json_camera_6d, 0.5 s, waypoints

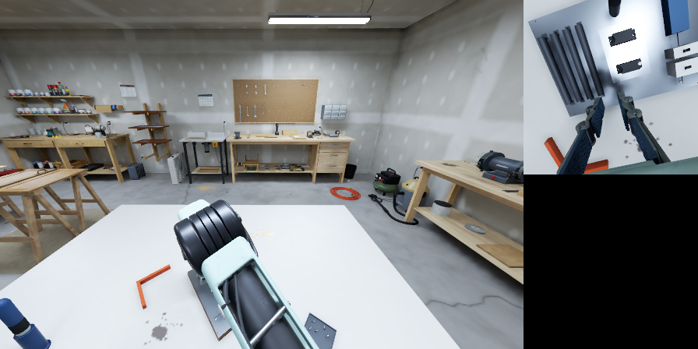R -241 407 702, -2 92 39, 62 31 -72, 28. Base. Camera 719, 0 -93 -37
{"arm": {"position": [-0.241, 0.407, 0.702], "rotation": [0.783, -0.228, 0.578, 0.621, 0.311, -0.719], "gripper": 0.028}, "base": [0.000, 0.000, 0.000]}

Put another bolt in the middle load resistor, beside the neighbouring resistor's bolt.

{"arm": {"position": [-0.056, 0.411, 0.635], "rotation": [0.735, 0.253, 0.629, 0.516, 0.393, -0.761], "gripper": 0.028}, "base": [0.000, 0.000, 0.000]}
